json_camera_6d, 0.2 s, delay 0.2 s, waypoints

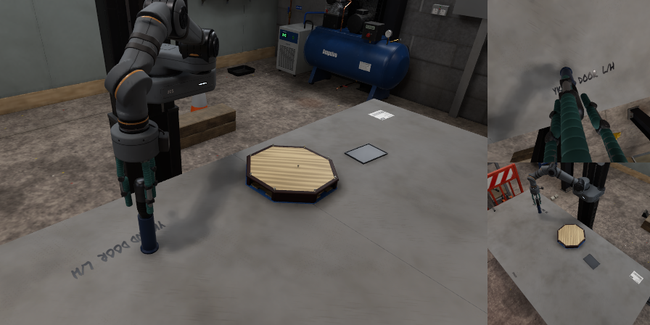R -244 92 903, -4 85 53, -41 47 -78, 55. Base. Camera 715, 4 -85 -52
{"arm": {"position": [-0.244, 0.092, 0.903], "rotation": [0.912, 0.248, -0.327, -0.408, 0.469, -0.784], "gripper": 0.055}, "base": [0.000, 0.000, 0.000]}

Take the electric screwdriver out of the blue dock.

{"arm": {"position": [-0.245, 0.105, 0.909], "rotation": [0.914, 0.244, -0.325, -0.404, 0.464, -0.788], "gripper": 0.055}, "base": [0.000, 0.001, 0.000]}
